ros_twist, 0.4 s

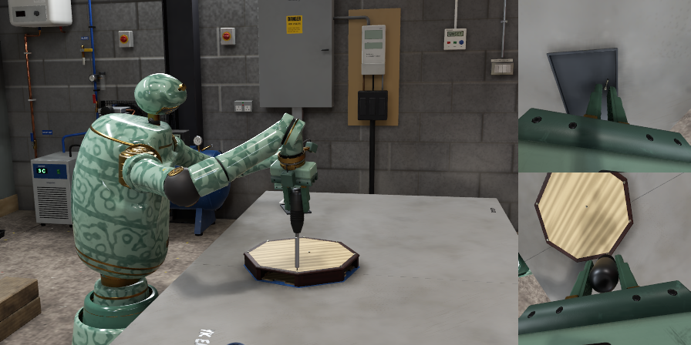R 555 -398 979, 12 24 -96, 87 -49 -1, 36. L 592 397 775, 0 0 -100, -98 17 0, 11. Base. Camera 417 -1952 1373, 3 98 -19, 100 -3 -2

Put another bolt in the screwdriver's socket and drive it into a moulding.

right_twist: {linear: {x: 0.007, y: 0.002, z: -0.011}, angular: {x: 0.00, y: 0.00, z: 0.00}}
right_gripper: {position: 0.026}
left_twist: {linear: {x: 0.000, y: 0.000, z: 0.000}, angular: {x: 0.00, y: 0.00, z: 0.00}}
left_gripper: {position: 0.011}
cmd_vel: {linear: {x: 0.000, y: 0.000}, angular: {z: 0.000}}
